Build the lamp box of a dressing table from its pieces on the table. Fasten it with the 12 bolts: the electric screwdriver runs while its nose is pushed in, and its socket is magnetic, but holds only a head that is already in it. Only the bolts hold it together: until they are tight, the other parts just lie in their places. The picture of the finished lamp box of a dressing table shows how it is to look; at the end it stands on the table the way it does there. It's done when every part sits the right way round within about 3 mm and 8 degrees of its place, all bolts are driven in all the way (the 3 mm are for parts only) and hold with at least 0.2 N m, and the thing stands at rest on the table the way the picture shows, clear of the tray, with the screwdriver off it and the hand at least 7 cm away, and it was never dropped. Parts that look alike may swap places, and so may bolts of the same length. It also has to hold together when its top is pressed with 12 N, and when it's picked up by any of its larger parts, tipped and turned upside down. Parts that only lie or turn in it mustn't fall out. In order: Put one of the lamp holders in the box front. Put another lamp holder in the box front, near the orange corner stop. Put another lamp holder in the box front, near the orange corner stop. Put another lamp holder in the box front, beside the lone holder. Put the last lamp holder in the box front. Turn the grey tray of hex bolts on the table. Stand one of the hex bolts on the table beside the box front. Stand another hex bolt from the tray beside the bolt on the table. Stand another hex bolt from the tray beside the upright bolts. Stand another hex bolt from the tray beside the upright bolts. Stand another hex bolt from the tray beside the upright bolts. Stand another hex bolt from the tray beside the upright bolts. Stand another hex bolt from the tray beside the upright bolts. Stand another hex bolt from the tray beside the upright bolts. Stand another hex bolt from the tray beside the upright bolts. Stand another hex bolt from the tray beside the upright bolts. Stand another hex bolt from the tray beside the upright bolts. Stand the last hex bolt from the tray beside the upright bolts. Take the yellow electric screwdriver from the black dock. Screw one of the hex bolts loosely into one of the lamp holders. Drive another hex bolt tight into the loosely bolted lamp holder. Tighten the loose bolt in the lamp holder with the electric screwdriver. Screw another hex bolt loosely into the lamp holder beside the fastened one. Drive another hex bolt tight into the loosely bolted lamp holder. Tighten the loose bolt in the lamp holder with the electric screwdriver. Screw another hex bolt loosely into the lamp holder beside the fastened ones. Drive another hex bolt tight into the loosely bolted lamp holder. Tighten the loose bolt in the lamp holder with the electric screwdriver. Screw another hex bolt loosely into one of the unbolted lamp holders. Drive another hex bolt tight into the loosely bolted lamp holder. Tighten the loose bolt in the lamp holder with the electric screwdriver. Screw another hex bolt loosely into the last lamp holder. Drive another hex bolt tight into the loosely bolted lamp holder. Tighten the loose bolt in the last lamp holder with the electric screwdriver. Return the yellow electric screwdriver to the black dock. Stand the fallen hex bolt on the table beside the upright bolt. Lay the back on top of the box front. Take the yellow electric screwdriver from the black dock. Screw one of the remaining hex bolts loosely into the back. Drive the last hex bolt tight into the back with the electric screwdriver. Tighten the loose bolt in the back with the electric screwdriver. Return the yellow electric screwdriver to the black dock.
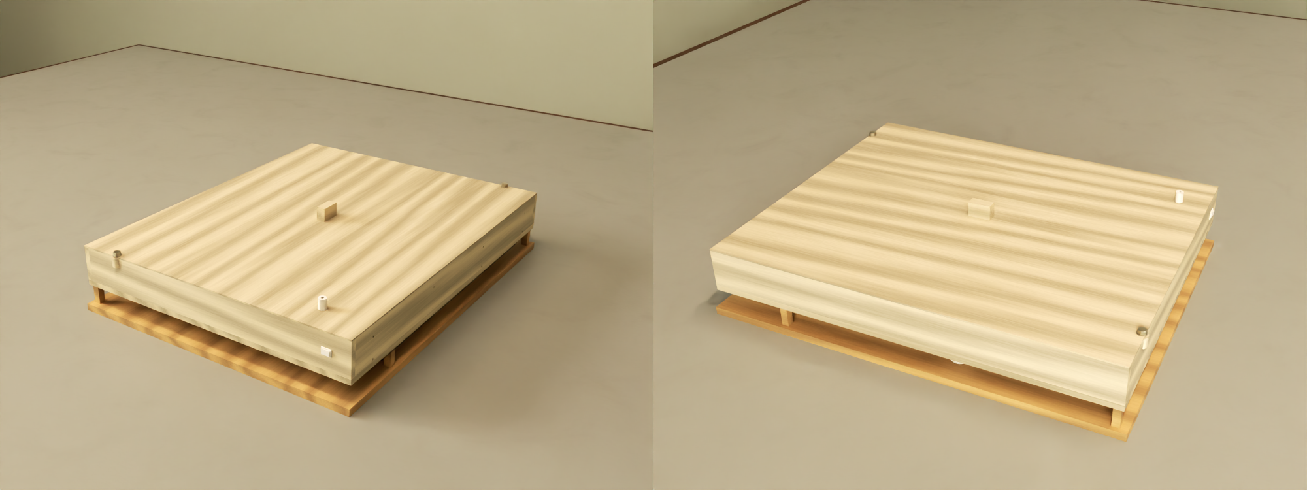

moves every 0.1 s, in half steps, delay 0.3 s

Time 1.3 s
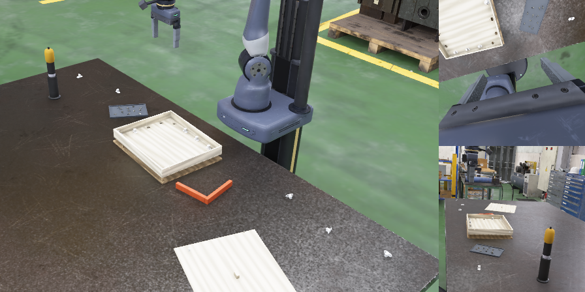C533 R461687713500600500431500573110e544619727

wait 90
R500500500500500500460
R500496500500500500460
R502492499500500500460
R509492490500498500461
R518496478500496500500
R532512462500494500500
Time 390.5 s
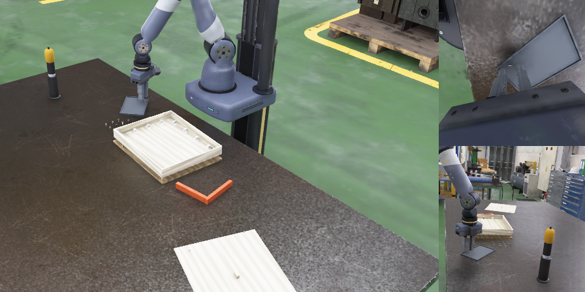C533 R436762744500600500459500409022e474629755

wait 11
R500504500500500500493
R500512500
R500514500
R502512500
R502508500
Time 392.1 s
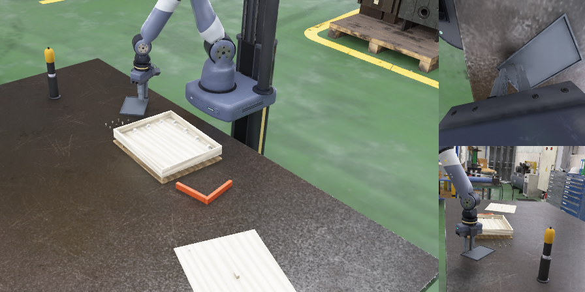C533 R436763744500600500459500409015e473629755

R500508500
R500506500
hold
hold
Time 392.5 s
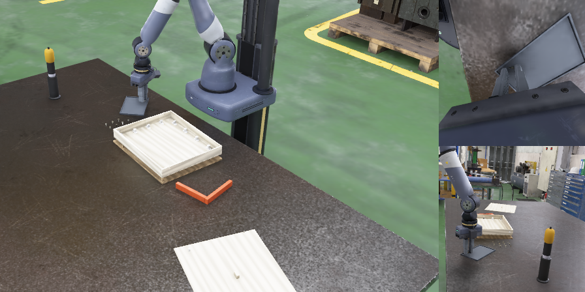C533 R436765744500600500459500409015e471630754

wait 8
R502500500500500500497
hold
R500500500500500500497
R500500502500500500497
hold
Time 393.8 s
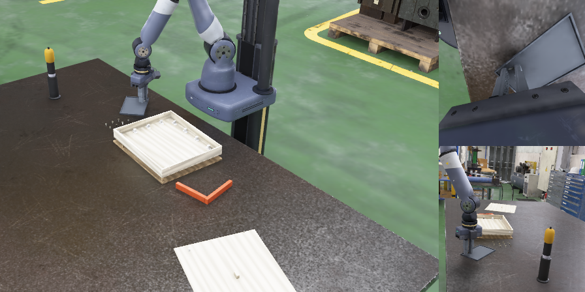C533 R436766744500600500459500409012e470631754

hold
R500500500500500500497
hold
hold
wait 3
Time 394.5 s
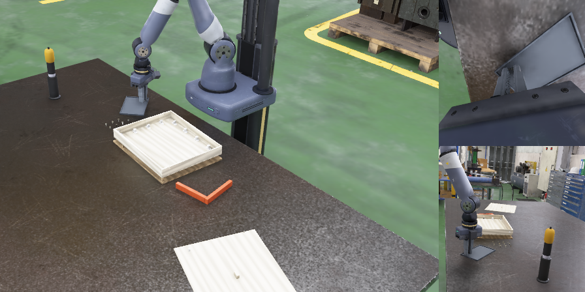C533 R436766744500600500459500409011e470631754

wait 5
R500498500
R500494500
R502488500
R498486501
R491486504500502500500
R482492506500506500500
R480502505500506500500
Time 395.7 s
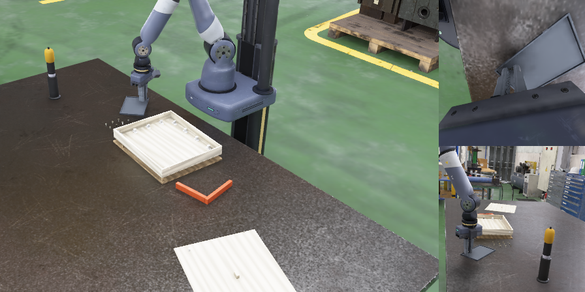C533 R436764744500600500459500409011e471630754

R485510504500504500500
R491512502
R498512501
hold
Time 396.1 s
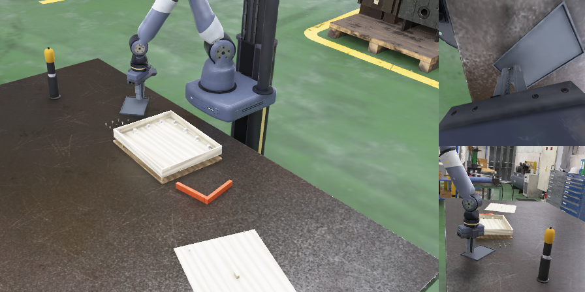C533 R432764745500600500456500410011e471630755

R502502500
hold
hold
hold
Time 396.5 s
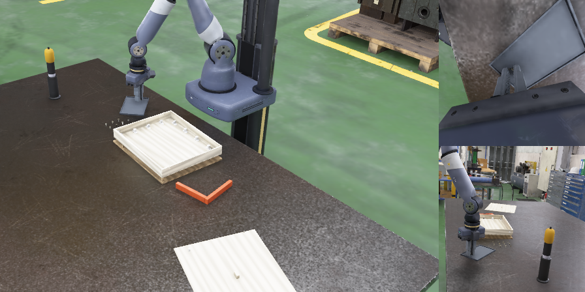C533 R432766745500600500455500411011e468631754

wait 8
R500500500500500500505
hold
hold
hold
hold
